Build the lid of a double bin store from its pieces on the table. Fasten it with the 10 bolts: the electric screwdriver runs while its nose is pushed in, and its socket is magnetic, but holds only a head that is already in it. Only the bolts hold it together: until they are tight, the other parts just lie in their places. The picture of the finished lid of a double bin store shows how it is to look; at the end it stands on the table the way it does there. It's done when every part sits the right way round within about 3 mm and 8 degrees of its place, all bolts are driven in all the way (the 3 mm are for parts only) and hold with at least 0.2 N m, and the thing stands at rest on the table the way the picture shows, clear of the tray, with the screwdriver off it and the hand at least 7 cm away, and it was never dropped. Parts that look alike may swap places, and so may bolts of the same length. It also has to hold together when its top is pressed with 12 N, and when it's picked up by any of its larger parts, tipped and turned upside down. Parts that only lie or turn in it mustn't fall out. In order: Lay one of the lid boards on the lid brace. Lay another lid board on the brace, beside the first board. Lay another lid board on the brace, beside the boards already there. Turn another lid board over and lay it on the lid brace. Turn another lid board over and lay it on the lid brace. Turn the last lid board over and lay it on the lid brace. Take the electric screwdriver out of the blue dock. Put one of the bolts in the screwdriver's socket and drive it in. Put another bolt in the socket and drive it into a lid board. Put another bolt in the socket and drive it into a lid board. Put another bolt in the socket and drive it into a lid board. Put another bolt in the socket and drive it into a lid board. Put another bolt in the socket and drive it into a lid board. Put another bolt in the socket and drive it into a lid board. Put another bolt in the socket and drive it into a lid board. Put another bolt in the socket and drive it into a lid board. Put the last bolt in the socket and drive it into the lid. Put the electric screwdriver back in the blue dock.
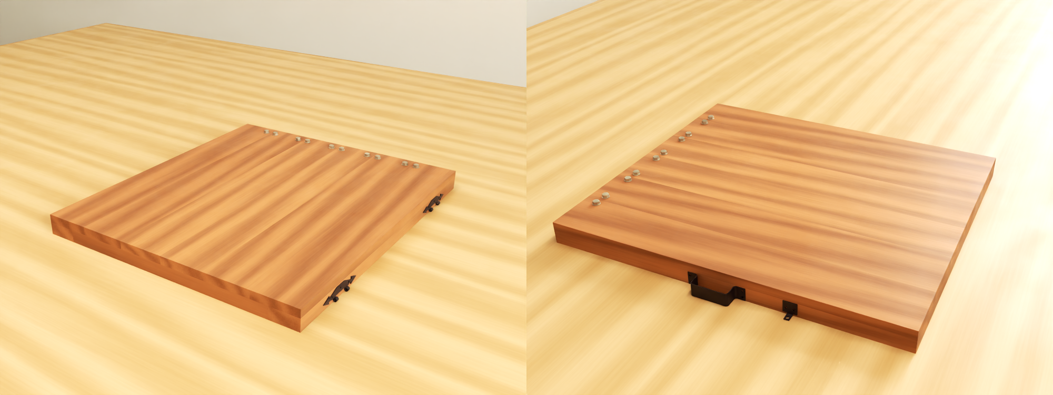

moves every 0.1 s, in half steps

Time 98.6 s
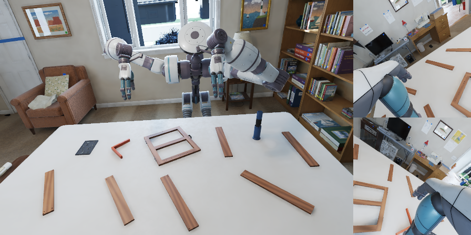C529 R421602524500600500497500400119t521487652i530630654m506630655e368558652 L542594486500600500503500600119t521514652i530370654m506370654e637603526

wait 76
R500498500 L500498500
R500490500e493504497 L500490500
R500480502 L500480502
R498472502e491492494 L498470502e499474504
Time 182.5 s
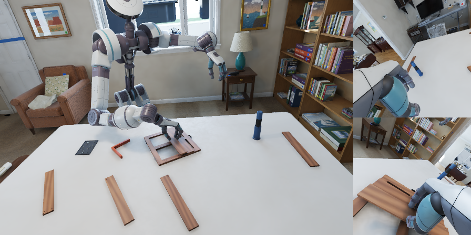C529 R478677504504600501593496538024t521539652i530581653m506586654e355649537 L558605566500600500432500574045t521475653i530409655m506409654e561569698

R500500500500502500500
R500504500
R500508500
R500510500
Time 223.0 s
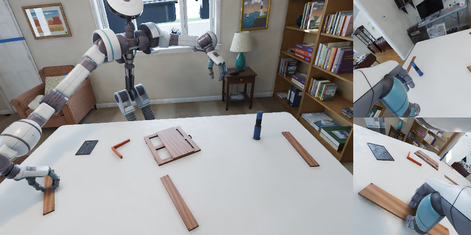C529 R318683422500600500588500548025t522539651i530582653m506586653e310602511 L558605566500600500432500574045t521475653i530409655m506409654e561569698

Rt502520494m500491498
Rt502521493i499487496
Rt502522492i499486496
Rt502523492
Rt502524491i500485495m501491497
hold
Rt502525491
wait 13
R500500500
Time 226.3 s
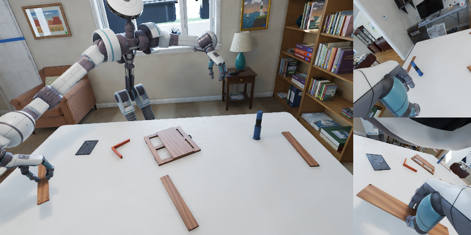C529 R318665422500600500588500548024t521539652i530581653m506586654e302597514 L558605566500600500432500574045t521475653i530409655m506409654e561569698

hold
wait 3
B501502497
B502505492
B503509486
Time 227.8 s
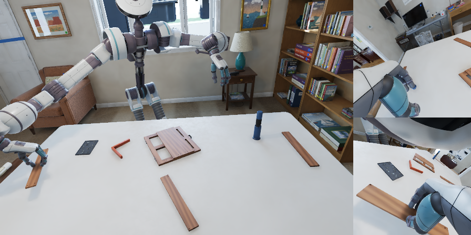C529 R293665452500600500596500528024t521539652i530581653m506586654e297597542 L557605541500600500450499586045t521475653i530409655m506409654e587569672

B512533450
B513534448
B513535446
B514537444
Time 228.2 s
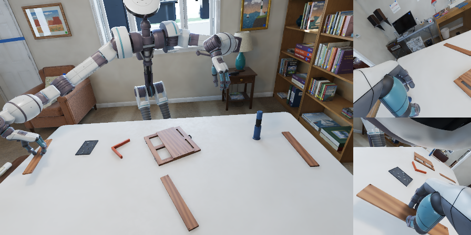C529 R279665478500600500599500512024t521539652i530581653m506586654e297597566 L554605523500600500464499593045t521475653i530409655m506409654e604569648

B514538442
B515538441
B515538441
B514538441
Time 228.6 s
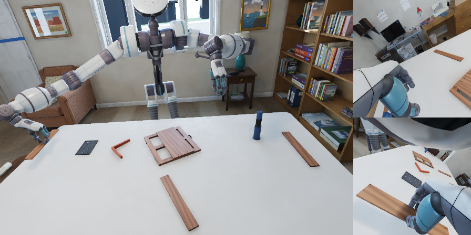C529 R268665508500600500600500494024t521539652i530581653m506586654e301597591 L547605504500600500481500598045t521475653i530409655m506409654e618569618

B514538442
B514538443
B514537444
B513536445
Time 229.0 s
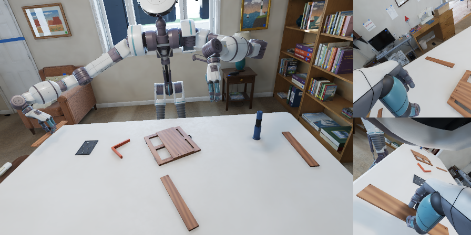C529 R263665539500600500597500477024t521539652i530581653m506586654e310597616 L537605487500600501499499600045t521475653i530409655m506409654e627569587

B513534447
B512532450
B511530453
B510529457
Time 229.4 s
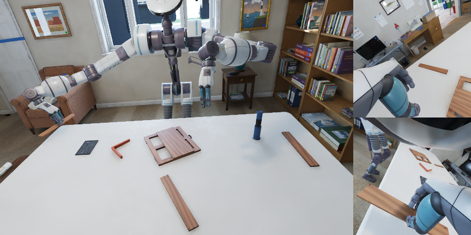C529 R262665566500600500593500463024t521539652i530581653m506586654e321598635 L526605474500600501513499599045t521475653i530409655m506409654e629569559

B510527460
B509524464
B507521468
B506518473
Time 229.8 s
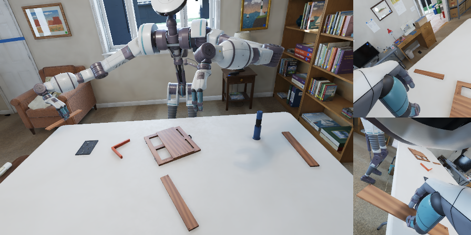C529 R265665585500600500588500453024t521539652i530581653m506586654e331598648 L517605465500600501524499597045t521475653i530409655m506409654e629569538

B505515477
B504512482
B503509487
B502505492
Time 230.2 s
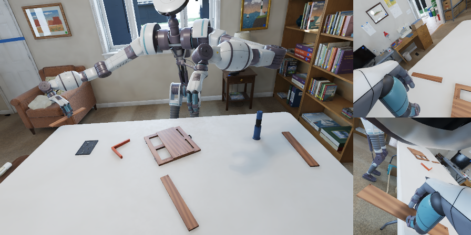C529 R267665594500600500586500449024t521539652i530581653m506586654e336598655 L513605462500600501529499596045t521475653i530409655m506409654e628569527

hold
hold
hold
hold
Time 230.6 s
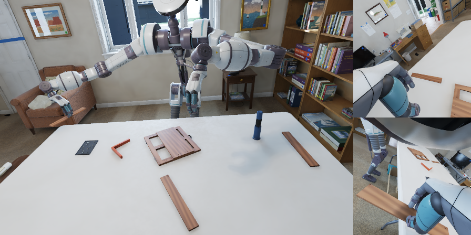C529 R266665595500600500586500449024t521539652i530581653m506586654e337597655 L512605462500600500529500596045t521475653i530409655m506409654e627569526

hold
hold
hold
hold
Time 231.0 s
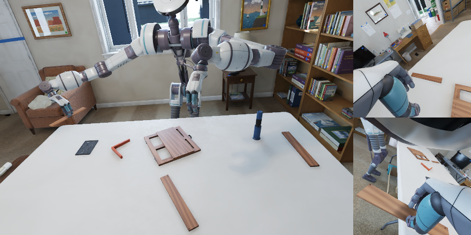C529 R266665594500600500586500449024t521539652i530581653m506586654e337597655 L512605462500600500529500596045t521475653i530409655m506409654e628569526

hold
R500500500
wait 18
R503498497 L498502500
R509498496 L492504502
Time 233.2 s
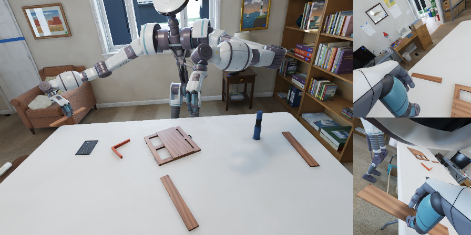C529 R267665594500600500586500449024t521539652i530581653m506586654e337598655 L512605462500600500529500596045t521475653i530409655m506409654e627569526

R520496488502502500500 L486510503502498502500
R532494479504506499500 L480514502505498505500
R550490465508512500500 L476518503510496508500
R566486455514516499500 L472520504515492513500
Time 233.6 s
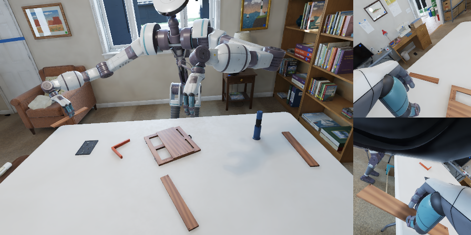C529 R274663590500600504583502445024t521539652i530581653m506586654e339600660 L507608463497600505527497596045t521475653i530409655m506409654e625572524

R577484447516520499500 L472520502520488518500
R582482442518524498500 L474520501523488522500
R585482439522528495500 L478518501523488524500
R587482437521530493500 L478518503523486524500
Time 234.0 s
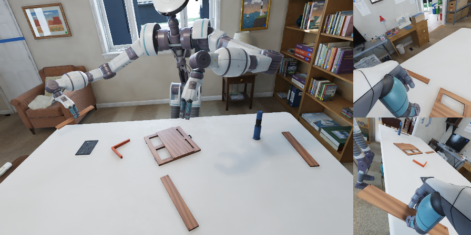C529 R291660578502598519572511432024t521539652i530581653m506586654e342604664 L501612464481596520520484597045t521475653i530409655m506409654e623576523

R587484437521530493500 L476518503524486526500
R587484439521528492500 L474518503524486526500
R585484439520528490500 L476520503522486526500e504518509
R585484437520528490500 L476520503520486528500
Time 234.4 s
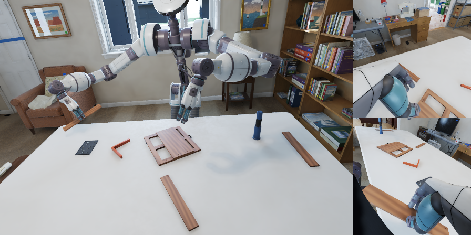C529 R310656566513593533557521421024t521539652i530581653m506586654e343608660 L495616465461586533514470594045t521475653i530409655m506409654e622580525

R585484437518528490500 L476520503520486528500
R585482439518530488500 L477522505520486528500
R583484439517530486500 L477520505520486528500
R581486440517528486500 L477520507518486529500
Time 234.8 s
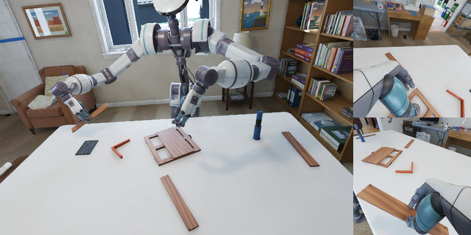C529 R330652553528586543541529414024t521539652i530581653m506586654e344612652 L488619466440570540512458590045t521475653i530409655m506409654e623586528

R581484440517528486500 L475522507517486531500
R584484441517528484500 L475522505517486531500
R584484441515528483500 L475522505517486531500
R582486444515528483500 L475520507517486531500e505530523
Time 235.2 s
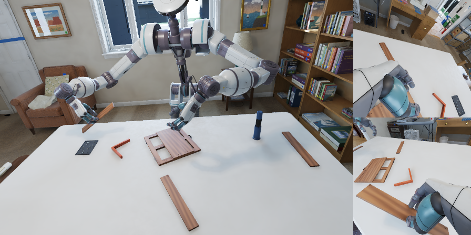C529 R349648540547576546527537411024t521539652i530581653m506586654e348618643 L482623468423549541514450585045t521475653i530409655m506409654e624594532

R582486444515528483500 L473520508515486532500
R582484444512528481500 L473518508513486532500
R583486446512530479500 L471522510513486532500
R583486446512530479500 L471518510513484534500
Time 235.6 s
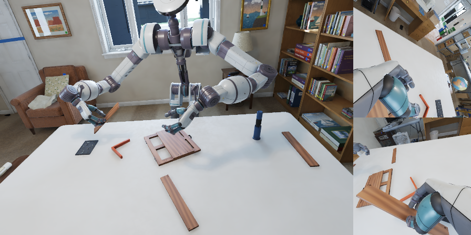C529 R368645528566563541513544411024t521539652i530581653m506586654e354625636 L475626469410525537518445581045t521475653i530409655m506409654e624602538

R583486446510528479500 L470516511512486530500
R583486446508528480500 L468516513510488527500
R585486447508528480500 L466512511507490521500
R585488447508528478500 L469512509505494515500e483526506
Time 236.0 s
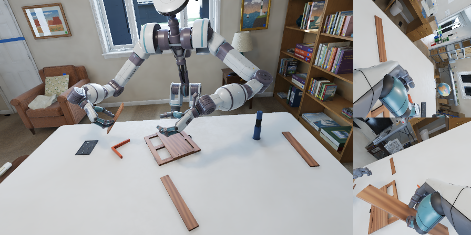C529 R387641516582549530502550413024t521539652i530581653m506586654e361633630 L468628471405504529522443579045t521475653i530409655m506409654e620611542

R585486449505528476500 L475506507
R585488449503530477500 L482504504501498504500
R585488449503530477500e563550489 L489500504
R587486449503528477500
